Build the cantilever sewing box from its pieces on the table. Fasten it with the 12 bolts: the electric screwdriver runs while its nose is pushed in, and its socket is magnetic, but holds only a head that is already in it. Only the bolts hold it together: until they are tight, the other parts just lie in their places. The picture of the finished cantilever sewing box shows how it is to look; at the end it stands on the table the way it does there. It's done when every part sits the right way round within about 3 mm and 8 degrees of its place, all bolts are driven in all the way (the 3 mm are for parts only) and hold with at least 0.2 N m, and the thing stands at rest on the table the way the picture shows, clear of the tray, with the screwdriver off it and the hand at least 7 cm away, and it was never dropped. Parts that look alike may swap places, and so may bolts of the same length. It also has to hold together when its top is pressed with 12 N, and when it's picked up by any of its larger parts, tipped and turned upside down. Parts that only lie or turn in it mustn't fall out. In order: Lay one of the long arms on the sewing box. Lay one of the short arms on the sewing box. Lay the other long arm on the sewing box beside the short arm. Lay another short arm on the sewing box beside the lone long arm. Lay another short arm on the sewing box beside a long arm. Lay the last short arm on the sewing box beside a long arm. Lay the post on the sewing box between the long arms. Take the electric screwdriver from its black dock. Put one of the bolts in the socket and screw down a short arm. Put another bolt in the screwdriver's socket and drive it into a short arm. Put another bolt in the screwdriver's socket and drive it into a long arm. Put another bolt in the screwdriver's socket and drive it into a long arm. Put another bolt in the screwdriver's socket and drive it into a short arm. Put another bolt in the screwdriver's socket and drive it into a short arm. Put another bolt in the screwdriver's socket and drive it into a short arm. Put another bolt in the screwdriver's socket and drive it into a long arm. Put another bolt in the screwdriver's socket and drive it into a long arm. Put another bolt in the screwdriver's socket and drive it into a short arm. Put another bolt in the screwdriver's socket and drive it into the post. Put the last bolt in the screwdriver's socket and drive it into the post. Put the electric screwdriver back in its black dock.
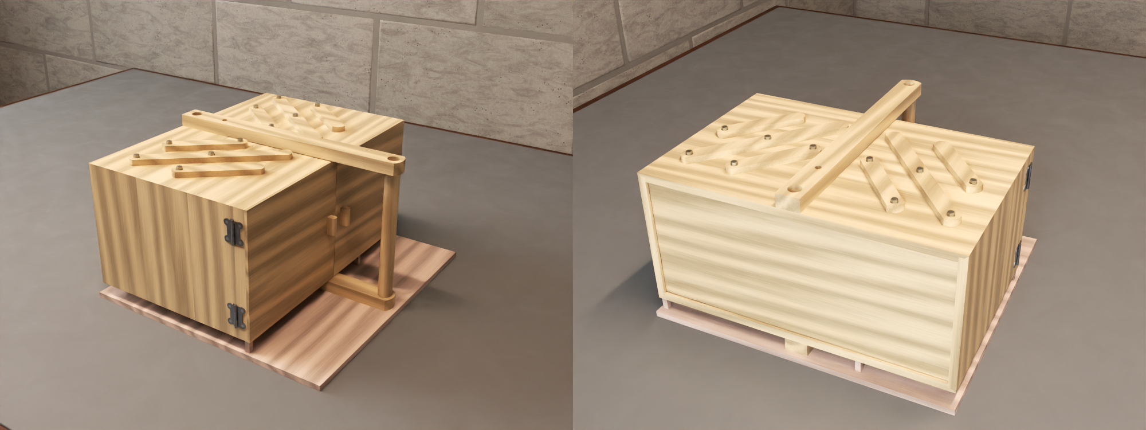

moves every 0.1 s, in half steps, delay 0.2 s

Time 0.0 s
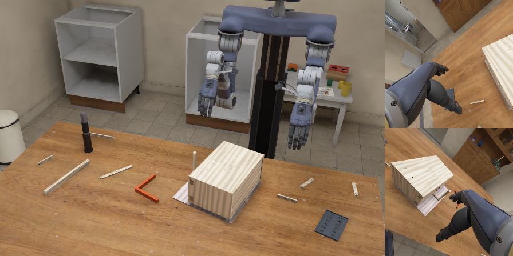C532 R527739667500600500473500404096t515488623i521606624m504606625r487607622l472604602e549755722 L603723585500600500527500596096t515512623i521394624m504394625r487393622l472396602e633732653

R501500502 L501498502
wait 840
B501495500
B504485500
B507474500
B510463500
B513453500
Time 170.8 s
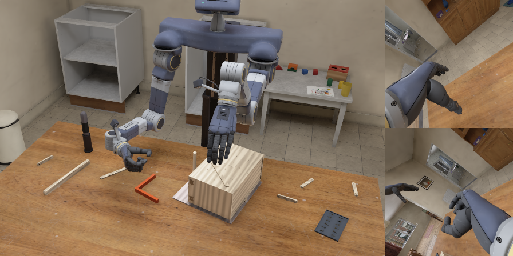C532 R466728555596491473473500404012t517528606i517566608m507543574r490540566l478539559e459751662 L523683508500600500528500596096t515512623i521394624m504394625r487393622l472396602e552690579

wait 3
L502500503
R501510502e494510501 L502510503
R501526502e494528501 L501528502
R501540502e497544499 L501542502
R501544502e497548499 L501544502
R501540502e497544499 L501540502
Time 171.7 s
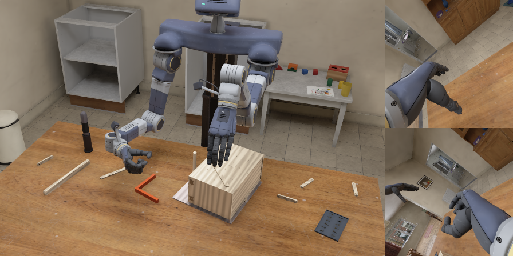C532 R466732555596491473473500404012t517528606i517566608m507543574r490540566l478539559e459757662 L523688508500600500528500596096t515512623i521394624m504394625r487393622l472396602e552696579

R501528502e498534497 L502528503
R502512503 L502512503
hold
hold
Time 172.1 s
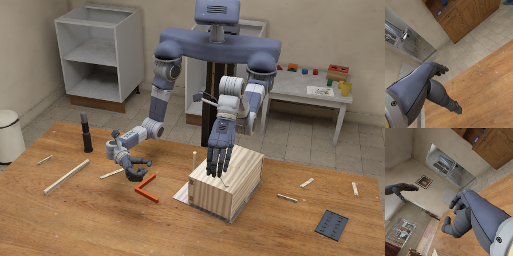C532 R466740554596491473473500404012t517528606i517566608m507543574r490540566l478539559e459764662 L523696508500600500528500596096t515512623i521394624m504394625r487393622l472396602e552702579

hold
hold
hold
hold
hold
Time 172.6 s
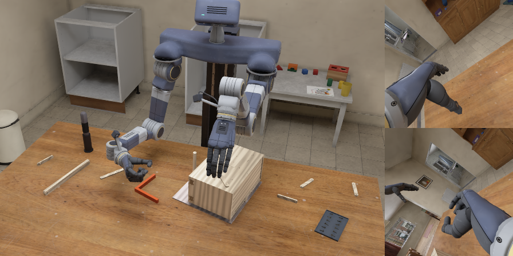C532 R466740555596491473473500404012t517528606i517566608m507543574r490540566l478539559e459764662 L523696508500600500528500596096t515512623i521394624m504394625r487393622l472396602e552702579

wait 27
R498500501501502502500
R491500501504504502500
R478504501509506504500t499494500i499506499
R462508502516508507500
R446512503522512510500t500496500
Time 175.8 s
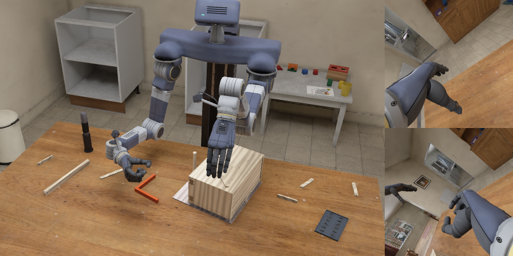C532 R464741554595493471471502404013t517527606i517566608m507543574r490540566l478539559e459764662 L523696508500600500528500596096t515512623i521394624m504394625r487393622l472396602e552702579

R432516507528516512500
R422522513533518513500
R415524521533520513500
R417524528530520512500
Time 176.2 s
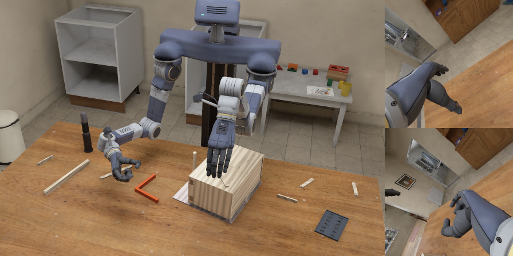C532 R448746555591509460459519411021t517522606i517572607m507543574r490540566l478539559e453762662 L523696508500600500528500596096t515512623i521394624m504394625r487393622l472396602e552702579

R419524531530520512500
R421524535529522513500
R421524539528522512500e474494511
R422524541527522510500
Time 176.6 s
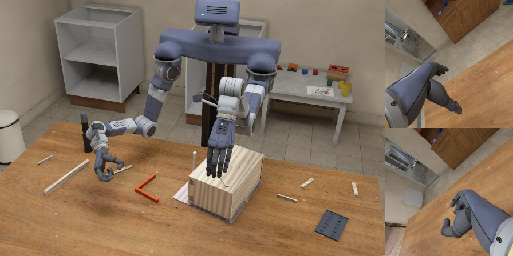C532 R429753561582528450443534426021t517522606i517572607m507543574r490540566l478539559e449761663 L523696508500600500528500596096t515512623i521394624m504394625r487393622l472396602e552702579

R423526542527524510500
R427526545525524511500
R429524548525526511500
R430526550525526511500
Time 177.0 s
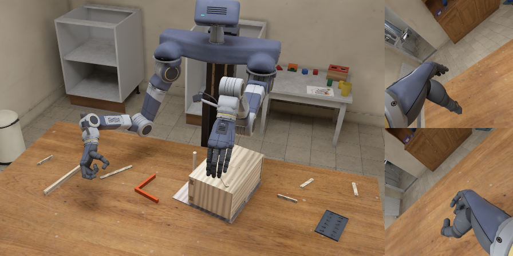C532 R411760570569545443428542445021t517522606i517572607m507543574r490540566l478539559e445760666 L522696508500600500528500596096t515512623i521394624m504394625r487393622l472396602e552702579

R430526550523526512500
R430526550523526512500
R430524550523528512500
R432526551520526511500e485492511
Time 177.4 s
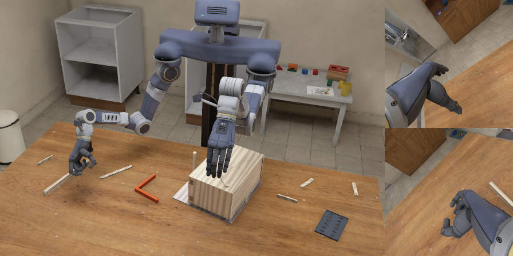C532 R394767581553560440416544470021t517522606i517572607m507543574r490540566l478539559e443759668 L523696508500600500528500596096t515512623i521394624m504394625r487393622l472396602e552702579

R435526552519526510500
R436526553519526510500
R436524553519524510500
R435524556518522511500
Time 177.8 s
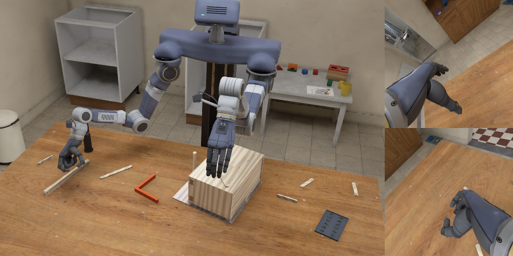C532 R379773591538572441409541491021t517522606i517572607m507543574r490540566l478539559e441758670 L522696508500600500528500596096t515512623i521394624m504394625r487393622l472396602e552702579

R436524560518522511500
R438524561518524511500
R441522562515522510500
R441522562515522510500e485494511
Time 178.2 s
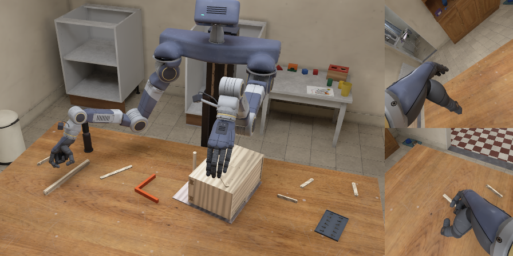C532 R362780606521583448407533516021t517522606i517572607m507543574r490540566l478539559e438757671 L522696508500600500528500596096t515512623i521394624m504394625r487393622l472396602e552702579

R442522564518522511500
R444522567518520511500
R446522571516520512500
R448520574516522512500
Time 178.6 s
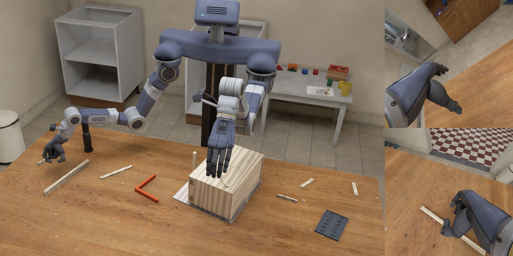C532 R350785618508589455409525532021t517522606i517572607m507543574r490540566l478539559e436756673 L522696508500600500528500596096t515512623i521394624m504394625r487393622l472396602e552702579

R451518575516522512500
R455518574516520512500
R460518574515518510500
R465514567512516509500
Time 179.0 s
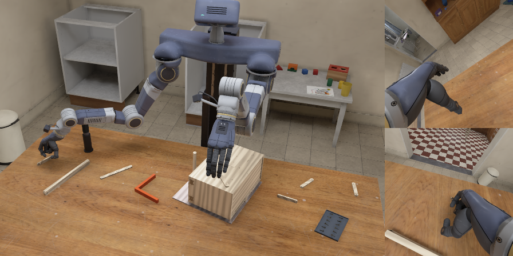C532 R336791637493594468414511550021t517522606i517572607m507543574r490540566l478539559e433755675 L522695508500600500528500596096t515512623i521394624m504394625r487393622l472396602e552702579

R472510556510514510500
R482508541508512507500e492494509
R492506526505506504500
R497502515504504502500
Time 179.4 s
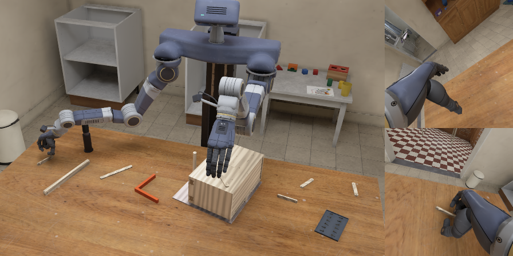C532 R329794649485596476419502559021t517522606i517572607m507543574r490540566l478539559e432754676 L522696508500600500528500596096t515512623i521394624m504394625r487393622l472396602e552702579

hold
hold
hold
hold
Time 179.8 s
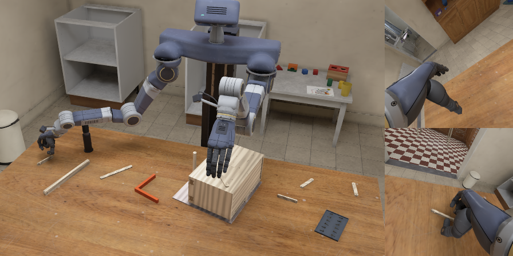C532 R328795652483596478421500561021t517522606i517572607m507543574r490540566l478539559e431753678 L522696508500600500528500596096t515512623i521394624m504394625r487393622l472396602e552702579

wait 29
R503504501
R502516499498498501500
R502530499
R503542498
R503542498
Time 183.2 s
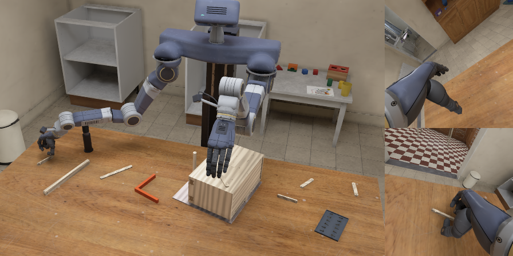C532 R328797652483596478421500561021t517522606i517572607m507543574r490540566l478539559e432754678 L522696508500600500528500596096t515512623i521394624m504394625r487393622l472396602e552702579

R503534501
R504524500
R508512498
R510504497
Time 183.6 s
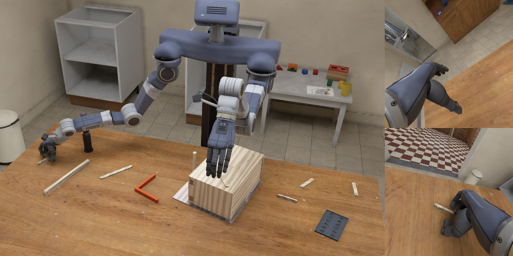C532 R328806651483596478421500561021t517522606i517572607m507543574r490540566l478539559e432754677 L522696508500600500528500596096t515512623i521394624m504394625r487393622l472396602e552702579

R509498495
R509496495
R510494497
R510494497
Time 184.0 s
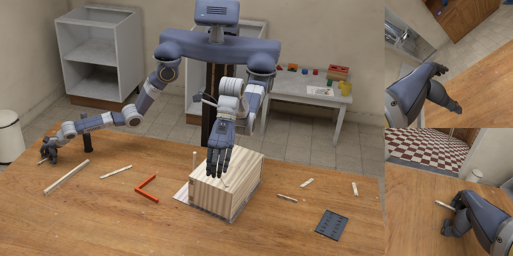C532 R329808650483596478421500561021t517522606i517572607m507543574r490540566l478539559e433755676 L522696508500600500528500596096t515512623i521394624m504394625r487393622l472396602e552702579

R508496498
hold
hold
R503498501
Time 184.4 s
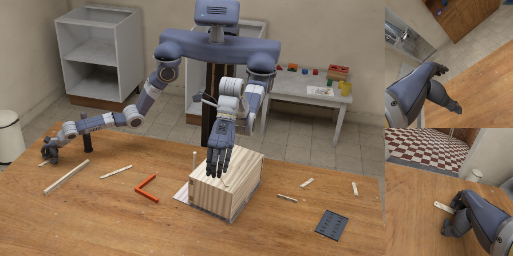C532 R331807649483596478421500561021t517522606i517572607m507543574r490540566l478539559e435755676 L522696508500600500528500596096t515512623i521394624m504394625r487393622l472396602e552702579

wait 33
R498498504
R492498507
R490502510
R490506510
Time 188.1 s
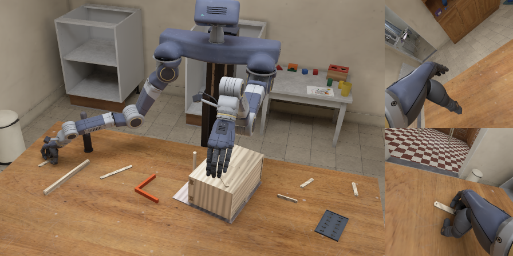C532 R330807650483596478421500561021t517522606i517572607m507543574r490540566l478539559e434755676 L522696508500600500528500596096t515512623i521394624m504394625r487393622l472396602e552702579

R495506507
R500506504
R501504502
R503502501
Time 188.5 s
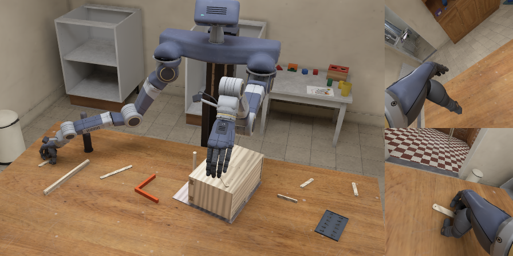C532 R328809651483596478421500561021t517522606i517572607m507543574r490540566l478539559e433754676 L522696508500600500528500596096t515512623i521394624m504394625r487393622l472396602e552702579

R503500501
hold
hold
hold
hold
hold
Ri500500501
hold
Rt500499501
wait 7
Rt499500500
hold
hold
Ri499501500
hold
hold
hold
Rt500499500
hold
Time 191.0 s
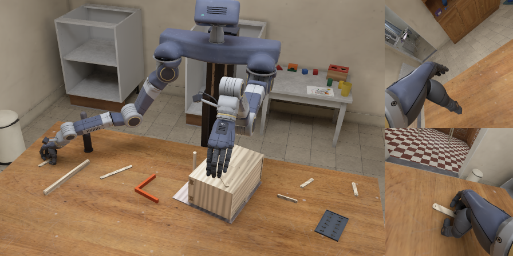C532 R328810651483596478421500561021t517522606i517572607m507543574r490540566l478539559e432754676 L522696508500600500528500596096t515512623i521394624m504394625r487393622l472396602e552702579

Rt501504500i501496500
hold
Ri501495500
Rt500503500i500495500
Ri500495500
Rt500502500i500495500
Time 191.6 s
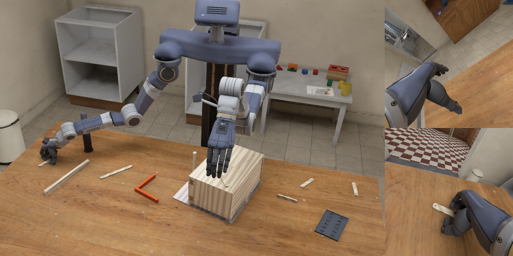C532 R328810651483596478421500561015t518525606i518567607m507543574r490540566l478539559e432754676 L523696508500600500528500596096t515512623i521394624m504394625r487393622l472396602e552702579

Rt500503500i501495500
Rt500504500i501495500
Rt500504500i501495500
Rt500504500
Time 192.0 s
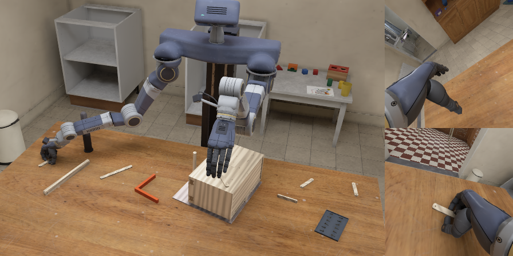C532 R328810651483596478421500561008t518529606i518560608m507543574r490540566l478539559e432754676 L522696508500600500528500596096t515512623i521394624m504394625r487393622l472396602e552702579

Rt500502500i499500500
Rt500503499i500497498m500500499r500500499l501500499
Rt500506497i501493496m500500497r500500497l501500497
Rt501508496i502490495
Rm500500497r500500497l501500497
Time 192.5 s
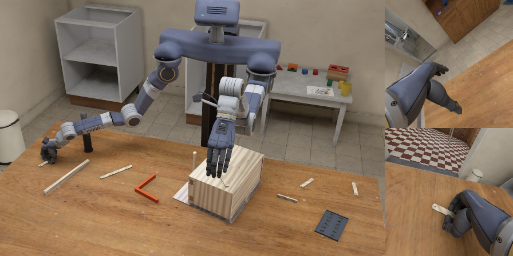C532 R328810651483596478421500561004t518532606i518559608m507544572r490540565l479539558e432754676 L522696508500600500528500596096t515512623i521394624m504394625r487393622l472396602e552702579

Rt500509495i502488494m500500497r500500497l501500498
Rm500500497l500500498
Rm500500497r500500497l500500498
Rt501509495m500500497l500500498
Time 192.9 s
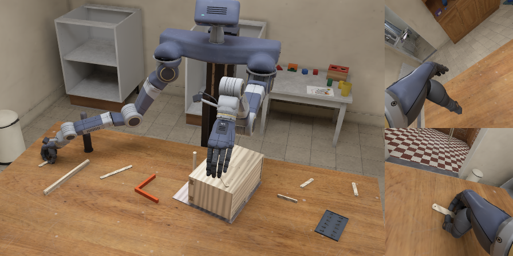C532 R328810651483596478421500561004t518532607i518558608m507544568r490540561l479539555e432754676 L523696508500600500528500596096t515512623i521394624m504394625r487393622l472396602e552702579

Rm500500497r500501497l500501498
Rm500500497
Rm500501498r500501498l500501499
Rm500501498r500501498l500501499
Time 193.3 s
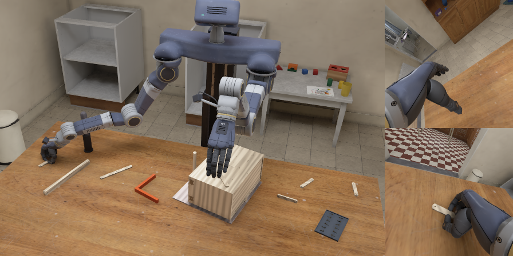C532 R328810651483596478421500561004t518532607i518558608m507544565r490540558l479540553e432754676 L523696508500600500528500596096t515512623i521394624m504394625r487393622l472396602e552702579

hold
Rr500501499l500501499
Rr500502499
hold
hold
Rt500509495
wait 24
R501498502 L504496502
R501494502 L504492502
R503486501 L503486501
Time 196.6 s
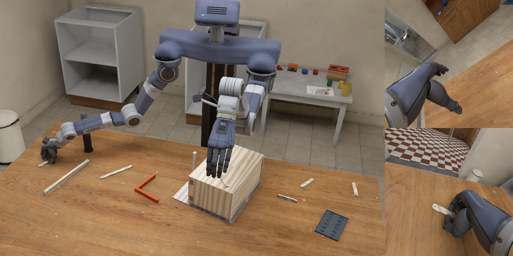C532 R328810651483596478421500561004t518532607i518558608m507545563r490543556l478542551e432754676 L523695508500600500528500596096t515512623i521394624m504394625r487393622l472396602e552702579

R503476501 L503480501
R503464501 L504474502
R501452502 L504468502
R501442502 L502462503
